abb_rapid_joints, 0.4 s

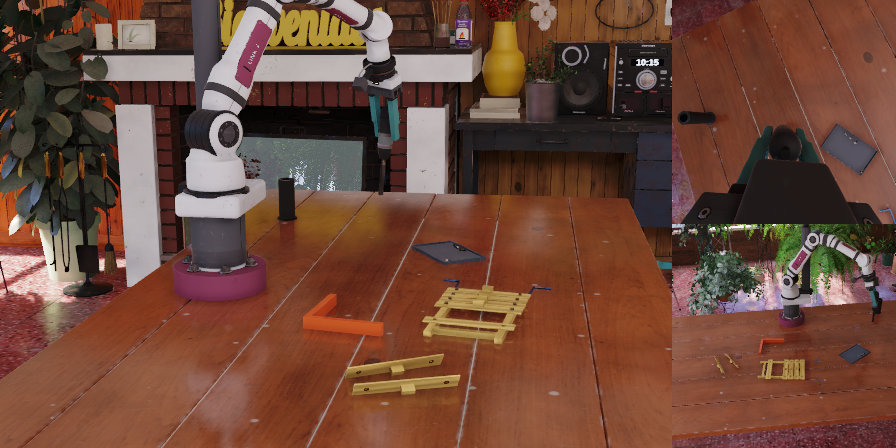R joints -57 26 88 -4 57 -27, 245 440 233, 4 34 -94, 89 -45 -12, 33. Camera 556 -1611 514, -20 95 -23, 98 20 -1
MoveAbsJ [-56.8,26.1,87.6,-3.7,56.6,-26.8], vmax, fine, tool0;
g_MoveTo 32.6;

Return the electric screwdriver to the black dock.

MoveAbsJ [-66.9,29.2,79.9,-8.9,62.1,-25.5], vmax, fine, tool0;
g_MoveTo 0.0;
